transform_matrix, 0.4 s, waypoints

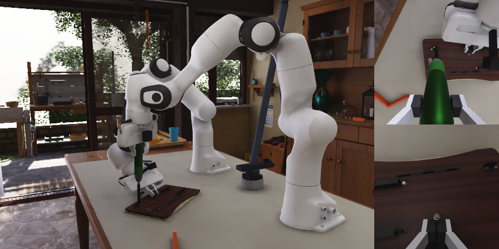R 452 -56 30, -42 73 -55, 87 50 0, 2. L 534 17 228, 2 -3 -100, -79 -61 0, 33. Camera 863 1145 487, -42 -90 -14, -90 43 -1
right matrix: -0.274 0.867 -0.416 0.452 0.474 0.498 0.726 -0.056 0.837 0.002 -0.548 0.030; gripper: 0.002
left matrix: 0.608 -0.793 0.024 0.534 -0.793 -0.609 -0.035 0.017 0.042 0.002 -0.999 0.228; gripper: 0.033

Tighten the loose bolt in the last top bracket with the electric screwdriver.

right matrix: -0.274 0.868 -0.413 0.452 0.477 0.496 0.726 -0.056 0.835 0.002 -0.550 0.026; gripper: 0.000
left matrix: 0.608 -0.794 0.024 0.534 -0.793 -0.609 -0.035 0.017 0.042 0.002 -0.999 0.229; gripper: 0.000
